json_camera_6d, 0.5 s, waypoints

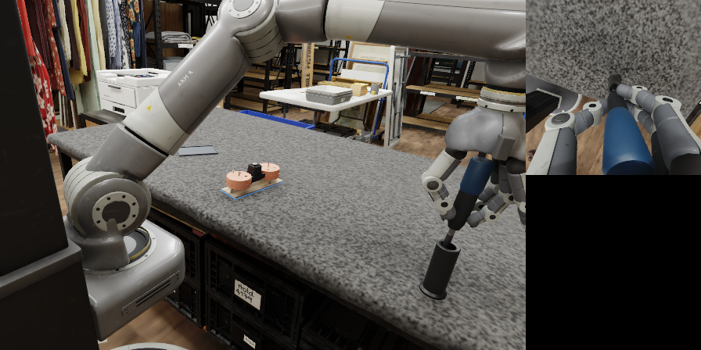R 333 62 536, -5 90 44, 95 18 -25, 18, tips 0 -18 173, 30 14 175, 0 24 178, -30 102 174. Base. Camera 427, 7 -92 -40
{"arm": {"position": [0.333, 0.062, 0.536], "rotation": [0.302, -0.404, 0.864, 0.952, 0.179, -0.249], "gripper": 0.018, "thumb": [0.000, -0.018, 0.173], "index": [0.030, 0.014, 0.175], "middle": [0.000, 0.024, 0.178], "ring": [-0.030, 0.102, 0.174]}, "base": [0.000, 0.000, 0.000]}

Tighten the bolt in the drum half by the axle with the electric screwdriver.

{"arm": {"position": [0.337, -0.003, 0.510], "rotation": [0.294, -0.384, 0.875, 0.955, 0.162, -0.250], "gripper": 0.004, "thumb": [0.000, 0.001, 0.165], "index": [0.030, 0.003, 0.171], "middle": [0.000, -0.001, 0.168], "ring": [-0.030, 0.109, 0.169]}, "base": [0.000, 0.000, 0.000]}
